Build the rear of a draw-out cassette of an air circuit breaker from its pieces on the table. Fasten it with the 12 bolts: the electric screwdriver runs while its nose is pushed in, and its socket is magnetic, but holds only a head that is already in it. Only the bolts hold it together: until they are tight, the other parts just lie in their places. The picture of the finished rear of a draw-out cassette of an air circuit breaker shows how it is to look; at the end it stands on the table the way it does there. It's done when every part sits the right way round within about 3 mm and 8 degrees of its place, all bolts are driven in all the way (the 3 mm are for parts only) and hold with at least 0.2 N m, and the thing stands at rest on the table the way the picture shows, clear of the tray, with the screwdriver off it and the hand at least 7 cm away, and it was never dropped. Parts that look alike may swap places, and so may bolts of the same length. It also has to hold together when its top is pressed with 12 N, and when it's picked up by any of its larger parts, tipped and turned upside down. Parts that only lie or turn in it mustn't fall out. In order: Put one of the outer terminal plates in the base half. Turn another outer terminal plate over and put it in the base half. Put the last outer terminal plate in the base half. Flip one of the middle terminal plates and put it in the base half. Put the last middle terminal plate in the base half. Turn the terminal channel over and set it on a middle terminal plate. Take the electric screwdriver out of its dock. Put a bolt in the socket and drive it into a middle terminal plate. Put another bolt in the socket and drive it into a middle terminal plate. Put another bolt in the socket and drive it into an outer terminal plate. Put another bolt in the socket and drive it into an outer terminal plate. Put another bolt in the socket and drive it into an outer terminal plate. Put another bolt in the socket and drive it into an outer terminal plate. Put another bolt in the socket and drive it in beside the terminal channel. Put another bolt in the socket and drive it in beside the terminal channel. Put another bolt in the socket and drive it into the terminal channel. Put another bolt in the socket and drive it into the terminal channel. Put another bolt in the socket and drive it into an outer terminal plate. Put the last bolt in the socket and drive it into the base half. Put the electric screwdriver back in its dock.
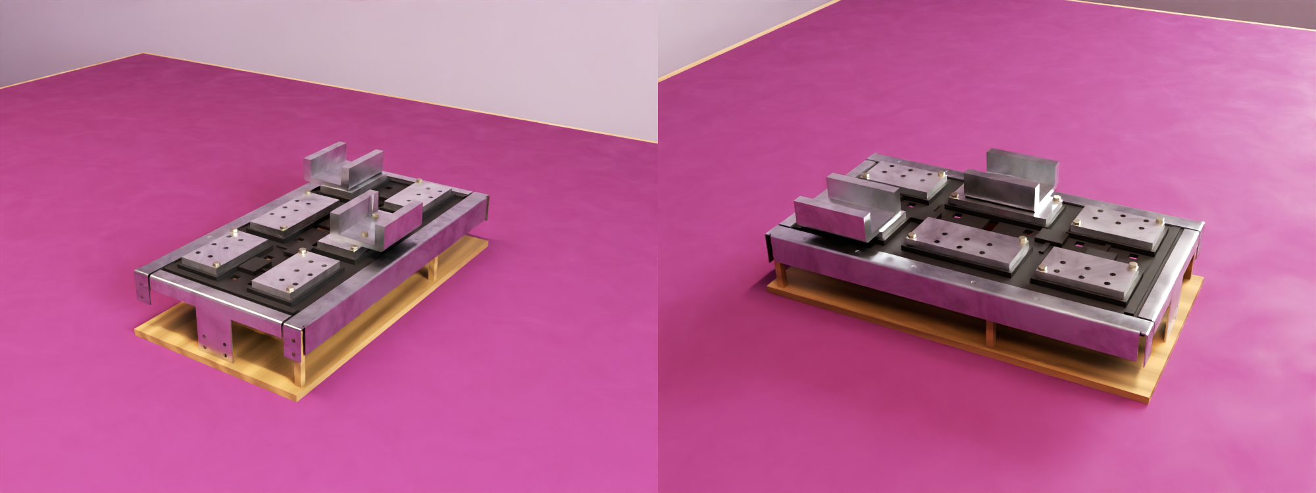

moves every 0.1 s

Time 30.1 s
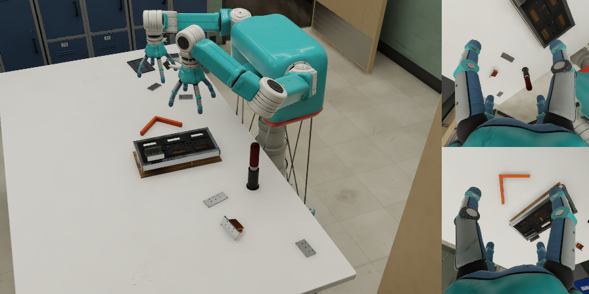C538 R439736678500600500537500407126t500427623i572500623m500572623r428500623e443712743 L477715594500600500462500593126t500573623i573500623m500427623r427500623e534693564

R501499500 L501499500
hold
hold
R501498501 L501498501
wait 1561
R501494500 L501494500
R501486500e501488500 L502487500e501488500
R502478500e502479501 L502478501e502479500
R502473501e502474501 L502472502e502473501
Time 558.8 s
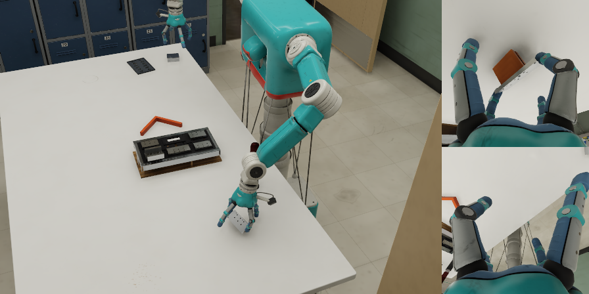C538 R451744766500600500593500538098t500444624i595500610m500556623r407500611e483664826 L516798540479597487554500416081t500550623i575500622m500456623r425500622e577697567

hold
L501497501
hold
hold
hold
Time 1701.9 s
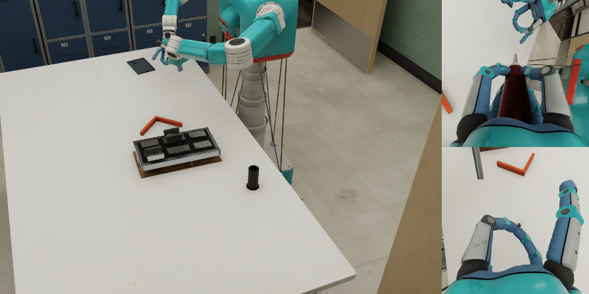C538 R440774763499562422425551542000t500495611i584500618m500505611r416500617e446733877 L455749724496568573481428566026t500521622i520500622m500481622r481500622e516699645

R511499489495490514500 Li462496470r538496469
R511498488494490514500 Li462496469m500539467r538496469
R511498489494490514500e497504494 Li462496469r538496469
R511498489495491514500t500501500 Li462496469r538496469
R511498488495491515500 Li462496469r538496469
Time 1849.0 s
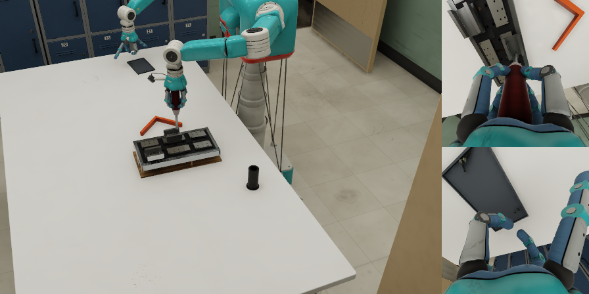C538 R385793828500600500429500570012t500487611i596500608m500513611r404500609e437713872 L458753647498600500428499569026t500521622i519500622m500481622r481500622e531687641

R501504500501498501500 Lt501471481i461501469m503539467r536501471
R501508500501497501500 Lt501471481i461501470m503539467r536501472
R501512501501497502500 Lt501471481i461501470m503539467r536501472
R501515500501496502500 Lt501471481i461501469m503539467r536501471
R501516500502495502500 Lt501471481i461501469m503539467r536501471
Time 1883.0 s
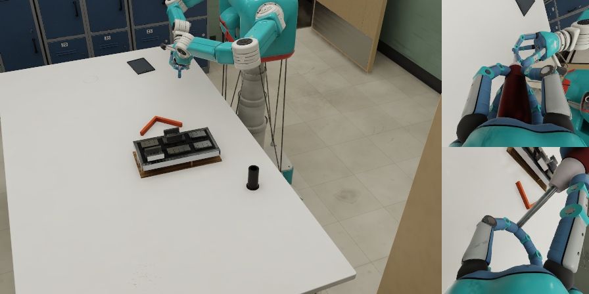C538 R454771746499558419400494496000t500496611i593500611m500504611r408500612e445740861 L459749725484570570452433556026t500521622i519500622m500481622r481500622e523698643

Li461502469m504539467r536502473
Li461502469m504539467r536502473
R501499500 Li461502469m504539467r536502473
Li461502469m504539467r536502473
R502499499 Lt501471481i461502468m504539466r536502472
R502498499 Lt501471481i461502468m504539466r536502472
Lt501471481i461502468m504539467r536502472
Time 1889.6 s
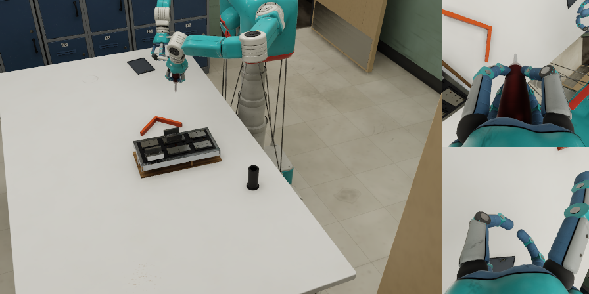C538 R430777780499588452400498499012t500487611i596500608m500513611r406500611e439716875 L455748689490589544440459569026t500521622i519500622m500481622r481500622e528690641

R472509535518502499500 L496499455487497496500t501471481i460502467m504538467r535502473
R473512534517501499500 L496499455487496496500t501471481i460502467m504538467r535502473
R473516534518501499500r498500498 L496499456487496496500t501471481i460502467m504538467r535502473
R473518533518502500500 L496499457487497496500t501471481i460502467m504538467r535502473
R474519531516502500500 L496500457487497496500t501471481i460502467m504538468r535502473
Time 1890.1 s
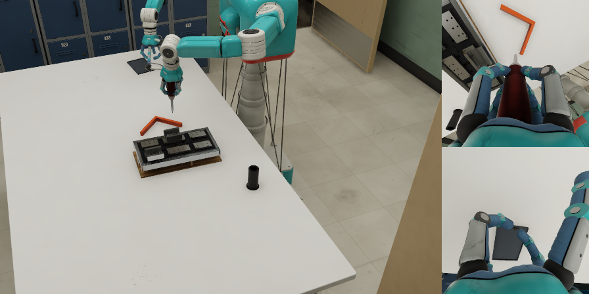C538 R415786799500599484400500502012t500487611i596500608m500513611r407500611e438711874 L452750664495598521433481572026t500521622i519500622m500481622r481500622e527688642

R476517528514501500500r498500498 L497501456487496497500t501471481i460502467m504538468r535502473
R481514523512501500500 L498500457488496497500t501471481i460502467m504538468r535502473e494496503
R488509515508501501500e498500492 L498498463489497498500t501471481i460502467m504538468r535502473
R493505509505501501500r498500498 L497497472491498498500t501471481i460502467m504538468r535502473
R497500504 L498497481494499499500t501471481i460502467m504538468r535502473
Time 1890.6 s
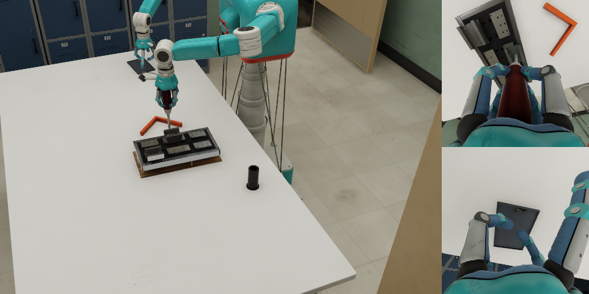C538 R407793808500600500400500504012t500487611i596500608m500513611r408500612e436712869 L450751644499600502429498570026t500521622i519500622m500481622r481500622e523687643

Rr496500496 L500500489496499499500t501471481i460502467m504538468r535502473
L501498495t501471481i460502467m504538468r535502473
Lt501471481i460502467m504538468r535502473
Lt501471481i460502467m504538468r535502473
Lt501471481i460502467m504538468r535502473
Lt501471481i460502467m504538468r535502473
Lt501471481i460502467m504538468r535502473
Lt501471481i460502467m504538468r535502473
Lt501471481i460502467m504538468r535502473
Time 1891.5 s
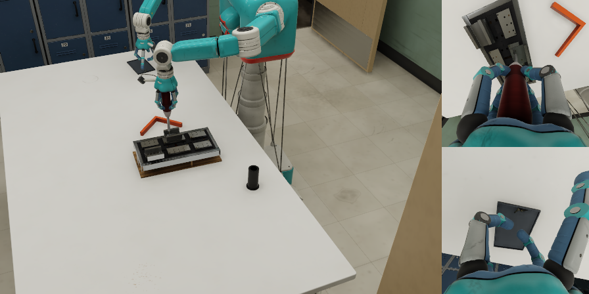C538 R407793808500600500400500504012t500487611i596500608m500513611r408500612e436712869 L450751641500600499428500570026t500521622i519500622m500481622r481500622e523687644

Lt501471481i460502467m504538468r535502473
Lt501471481i460502467m504538468r535502473
Lt501471481i460502467m504538468r535502473
Lt501471481i460502467m504538468r535502473
Lt501471481i460502467m504538468r535502473
Lt501471481i460502467m504538468r535502473
Lt501471481i460502467m504538468r535502473
Lt501471481i460502467m504538468r535502473
Lt501471481i460502467m504538468r535502474
Lt501471481i460502467m504538468r535502474
Lt501471481i460502467m504538468r535502473
Lt501471481i460502467m504538468r535502473
Lt501471481i460502467m504538468r535502474
Lt501471481i460502467m504538468r535502474
Lt501471481i460502467m504538468r535502474
Lt501471481i460502467m504538468r535502474
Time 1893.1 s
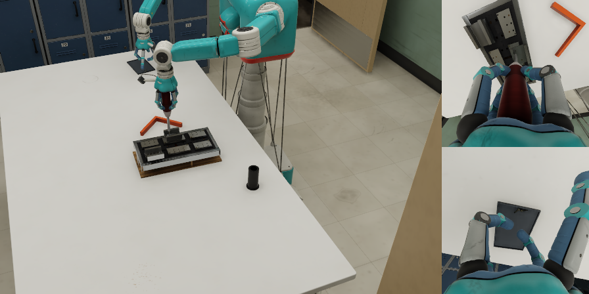C538 R407793808500600500400500504012t500487611i596500608m500513611r408500612e436712869 L450751641500600499428500570026t500521622i519500622m500481622r481500622e523687643

Lt501471481i460502467m504538468r535502474
Lt501471481i460502467m504538469r535502474
Lt501471481i460502467m504538469r535502474
Lt501471481i460502467m504538469r535502474
Lt501471481i460502467m504538468r535502474
Lt501471481i460502467m504538469r535502474
Lt501470481i460502467m504538469r535502474
Lt501470481i460502467m504538469r535502474
Lt501471481i460502466m504538468r535502473
Lt501471481i460502466m504538468r535502473
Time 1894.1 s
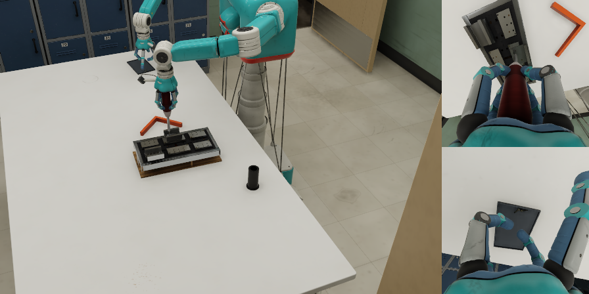C538 R407793808500600500400500504012t500487611i596500608m500513611r408500612e436712869 L450751641500600499428500570026t500521622i519500622m500481622r481500622e523687643

Lt501471481i460502467m504538469r535502474
Lt501470481i460502467m504538469r535502474
Lt501470481i460502467m504538469r535502474
Lt501471481i460502467m504538469r535502474
Lt501471481i460502466m504538468r535502473
Lt501471481i460502467m504538469r535502474
Lt501470481i460502467m504538469r535502474
Lt501470481i460502467m504538469r535502474
Lt501471481i460502467m504538469r535502474
Lt501471481i460502466m504538468r535502473
Lt501471481i460502467m504538469r535502474
Lt501470481i460502467m504538469r535502474
Lt501470481i460502467m504538469r535503474
Lt501471481i460502467m504538469r535503474
Lt501471481i460502466m504538469r535503474
Lt501471481i460502467m504538469r535503474
Lt501470481i460502467m504538469r535503474
Lt501470481i460502467m504538469r535503474
Lt501471481i460502466m504538469r535503474
Lt501471481i460502466m504538469r535503474
Lt501471481i460502466m504538469r535503474
Lt501470481i460502467m504538469r535503474
Lt501470481i460502467m504538469r535503474
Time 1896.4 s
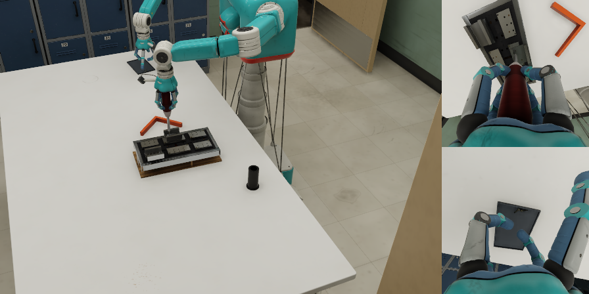C538 R407793808500600500400500504012t500487611i596500608m500513611r408500612e436712869 L450751641500600499428500570026t500521622i519500622m500481622r481500622e523687643

Lt501471481i460502466m504538469r535503474
Lt501471481i460502466m504538469r535503474
Lt501470481i460502466m504538469r535503474
Lt501470480i460502466m504538469r535503474
Lt501471481i460502466m504538469r535503474
Lt501471481i460502466m504538469r535503474
Lt501471481i460502466m504538469r535503474
Lt501470480i460502466m504538469r535503474
Lt501470480i460502466m504538469r535503474
Lt501471481i460502466m504538469r535503474
Lt501471481i460502466m504538469r535503474
Lt501471481i460502466m504538469r535503474
Lt501470480i460502466m504538469r535503474
Lt501470480i460502466m504538469r535503474
Lt501471481i460502466m504538469r535503474
Lt501471481i460502466m504538469r535503474
Lt501471481i460502466m504538469r535503474
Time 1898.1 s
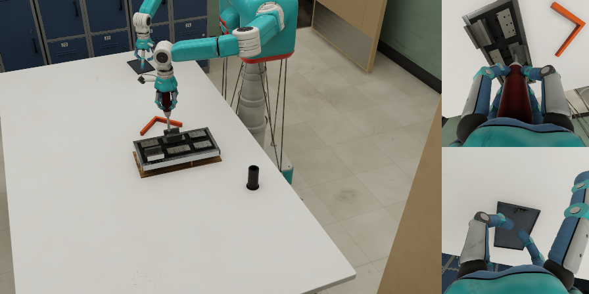C538 R407793808500600500400500504012t500487611i596500608m500513611r408500612e436712869 L450751641500600499428500569026t500521622i519500622m500481622r481500622e523687643

Lt501470480i460502466m504538469r535503474
Lt501470480i460502466m504538469r535503474
Lt501471481i460502466m504538469r535503474
Lt501471481i460502466m504538469r535503474
Lt501471481i460502466m504538469r535503474
Lt501470480i460502466m504538469r535503474
Lt501470480i460502466m504538469r535503474
Lt501471481i460502466m504538469r535503474
Lt501471481i460502466m504538469r535503474
Lt501471481i460502466m504538469r535503474
Lt501470480i460503466m504538469r535503474
Lt501470480i460503466m504538469r535503474
Lt501471481i460503466m504538469r535503474
Lt501471481i460503466m504538469r535503474
Lt501471481i460503466m504538469r535503474
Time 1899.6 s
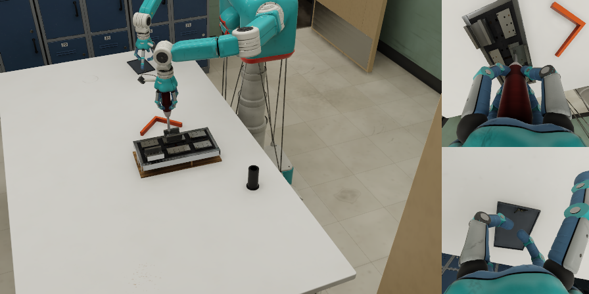C538 R407793808500600500400500504012t500487611i596500608m500513611r408500612e436712869 L450751641500600499428500570026t500521622i519500622m500481622r481500622e523687643

Lt501470480i460503466m504538469r535503474
Lt501470480i460503466m504538469r535503474
Lt501471481i460503466m504538469r535503474
Lt501471481i460503466m504538469r535503474
Lt501470480i460503465m504538469r535503474
Lt501470480i460503466m504537469r535503474
Lt501471480i460503466m504537469r535503474
Lt501471481i460503466m504538469r535503474
Lt501471480i460503465m504537469r535503474
Lt501470480i460503465m504537469r535503474
Lt501470480i460503466m504537469r535503474
Li460503466m504537469r535503474
Lt501471481i460503466m504537469r535503474
L501498500t501471481i460503466m504537470r535503474
L501499500500500501500t501471481i460503466m504537470r535503475
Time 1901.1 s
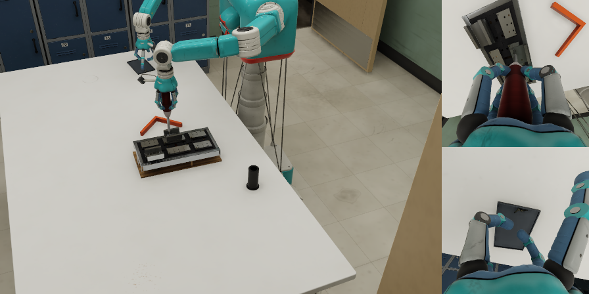C538 R407793808500600500400500504012t500487611i596500608m500513611r408500612e436712869 L450751641499600499428500570026t500521622i519500622m500481622r481500622e523687643

L501501500t501470480i460503465m504537469r535503474
L502504499500500501500t501470480i460503465m504537469r535503474
L502505499t501470481i460503466m504537470r535503474
L502505499500500501500t501471481i460503466m504537470r535503474
L501503500t501471481i460503466m504537470r535503474
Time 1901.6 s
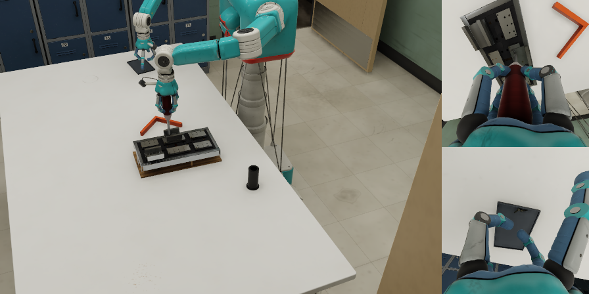C538 R407793808500600500400500504012t500487611i596500608m500513611r408500612e436712869 L451755641498600499428499570026t500521622i519500622m500481622r481500622e523688643

L501501500t501470480i460503465m504537469r535503474
Lt501470480i460503466m504537470r535503474
Lt501470481i460503466m504537470r535503474
Lt501471481i460503466m504537470r535503474
Lt501471481i460503466m504537470r535503475
Lt501470480i460503465m504537469r535503474
Lt501470480i460503466m504537470r535503474
Lt501470481i460503466m504537470r535503475
Lt501471481i460503466m504537470r535503474
Lt501471481i460503466m504537470r535503475
Lt501470480i460503465m504537469r535503474
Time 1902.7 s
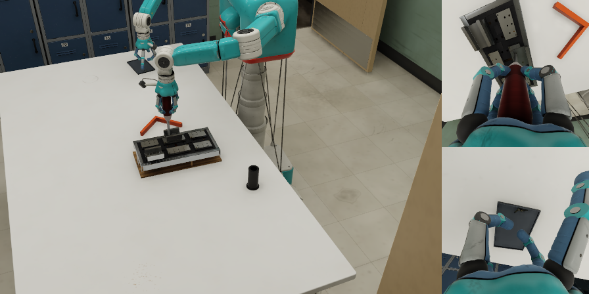C538 R407793808500600500400500504012t500487611i596500608m500513611r408500612e436712869 L450755641498600499428499570026t500521622i519500622m500481622r481500622e523689643

Lt501470480i460503466m504537470r535503474
Lt501470481i460503466m504537470r535503475
Lt501471481i460503466m504537470r535503474
Lt501471481i460503466m504537470r535503474
Lt501470480i460503465m504537470r535503474
Lt501470480i460503465m504537470r535503474
Lt501470480i460503466m504537470r535503474
Lt501471481i460503466m504537470r535503474
Lt501471481i460503466m504537470r535503474
Lt501470480i460503465m504537470r535503474
Lt501470480i460503465m504537470r535503474
Lt501470480i460503465m504537470r535503474
Lt501471481i460503466m504537470r535503474
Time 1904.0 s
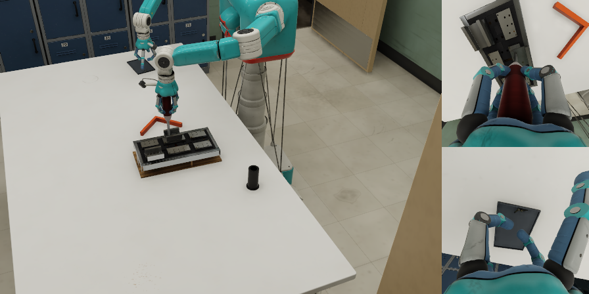C538 R407793808500600500400500504012t500487611i596500608m500513611r408500612e436712869 L450755641498600499428499570026t500521622i519500622m500481622r481500622e523689643

Lt501471481i460503466m504537470r535503474
Lt501470480i460503465m504537470r535503474
Lt501470480i460503465m504537470r535503474
Lt501470480i460503465m504537470r535503474
Lt501471481i460503466m504537470r535503474
Lt501471481i460503466m504537470r535503474
Lt501470480i460503465m504537470r535503474
Lt501470480i460503465m504537470r535503474
Lt501470480i460503465m504537470r535503474
Lt501471481i460503466m504537470r535503474
Lt501471481i460503466m504537470r535503474
Lt501470480i460503465m504537470r535503474
Lt501470480i460503465m504537470r535503474
Lt501470480i460503465m504537470r535503474
Lt501471480i460503465m504537470r535503474
Li460503465m504537470r535503474
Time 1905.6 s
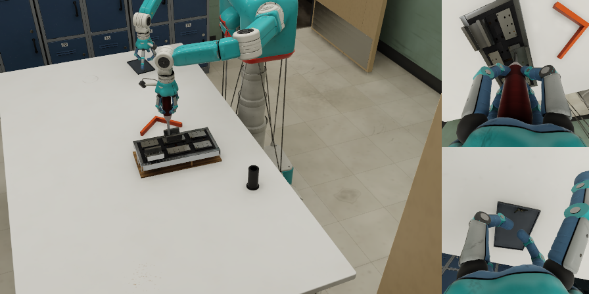C538 R407793808500600500400500504012t500487611i596500608m500513611r408500612e436712869 L450755641498600499428499570026t500521622i519500622m500481622r481500622e523689643

Lt501470480i460503465m504537470r535503474
Lt501471481i460503466m504537470r535503474
Lt501471481i460503466m504537470r535503474
Li460503465m504537470r535503474
Lt501470480i460503465m504537470r535503474
Lt501470480i460503465m504537470r535503474
Lt501471481i460503466m504537470r535503474
Lt501471481i460503466m504537470r535503474
Li460503465m504537470r535503474
Lt501470480i460503465m504537470r535503474
Lt501470480i460503465m504537470r535503474
Lt501471481i460503466m504537470r535503474
Lt501471481i460503465m504537470r535503474
Li460503465m504537470r535503474
Lt501470480i460503465m504537470r535503474
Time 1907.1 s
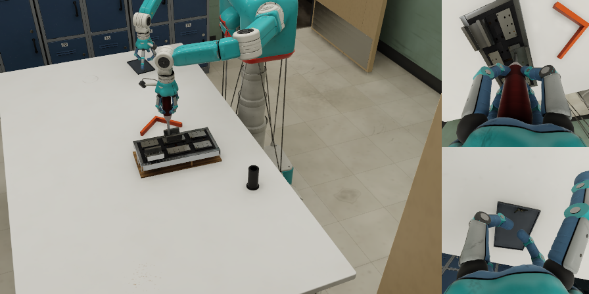C538 R407793808500600500400500504012t500487611i596500608m500513611r408500612e436712869 L450755641498600499428499570026t500521622i519500622m500481622r481500622e523689643

Lt501470480i460503465m504537470r535503474
Lt501471481i460503466m504537471r535503475
Lt501471481i460503465m504537470r535503474
Li460503465m504537470r535503474
Lt501470480i460503465m504537470r535503474
Lt501470480i460503465m504537470r535503474
Lt501471481i460503466m504537471r535503475
Lt501471481i460503465m504537470r535503474
Li460503465m504537470r535503474
Lt501470480i460503465m504537470r535503474
Lt501470480i460503465m504537470r535503474
Lt501471481i460503466m504537471r535503475
Lt501471481i460503465m504537470r535503474
Li460503465m504537470r535503474
Lt501470480i460503465m504537470r535503474
Lt501470480i460503465m504537470r535503474
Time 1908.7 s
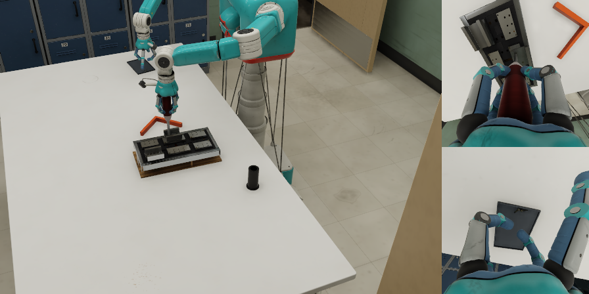C538 R407793808500600500400500504012t500487611i596500608m500513611r408500612e436712869 L450755641498600499428499570026t500521622i519500622m500481622r481500622e523689643

Lt501471481i460503466m504537471r535503475
Lt501471481i460503465m504537470r535503474
Li460503465m504537470r535503474
L501498501t501470480i460503465m504537470r535503474
L501499501t501470480i460503465m504537470r535503474
L501500500t501471481i460503466m504537471r535503475
L501500500t501471481i460503465m504537470r535503474
L501501500i460503465m504537470r535503474
Lt501470480i460503465m504537470r535503474
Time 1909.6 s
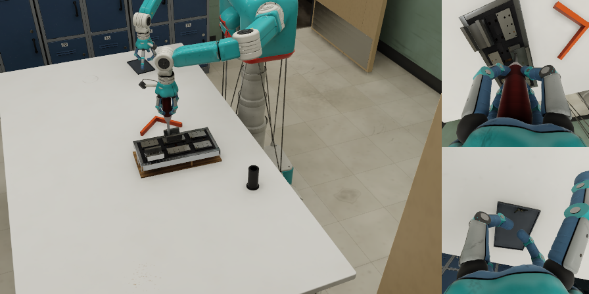C538 R407793809500600500400500504012t500487611i596500608m500513611r408500612e436712869 L450756641497600499428499570026t500521622i519500622m500481622r481500622e523689643

L502501501t501471481i460503467m504537471r535503475
L502503501t501471481i460503466m504537470r535503474
L501497500t501471481i461503467m504537471r535503474
Lt501471481i461503467m504537471r535503474
Lt501470480i460503465m504537470r535503474
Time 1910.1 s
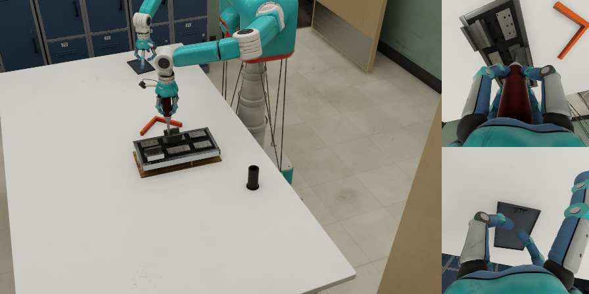C538 R407793808500600500400500504012t500487611i596500608m500513611r408500612e436712869 L450756641498600499428499570026t500521622i519500622m500481622r481500622e523689643

Lt501471481i460503466m504537471r535503475
Lt501471481i460503466m504537471r535503474
L501498500t501471481i460503466m504537471r535503474
Lt501471480i460503466m504537470r535503474
Lt501471480i460503466m504537470r535503474
Lt501471481i460503466m504537471r535503474
Lt501471481i460503466m504537471r535503474
Lt501471481i460503466m504537471r535503474
Lt501471481i460503466m504537471r535503474
Lt501471481i460503466m504537471r535503474
Lt501471481i460503466m504537471r535503474
Lt501471481i460503466m504537471r535503474
Lt501471481i460503466m504537471r535503474
Lt501471481i460503466m504537471r535503474
Lt501471481i460503466m504537471r535503474
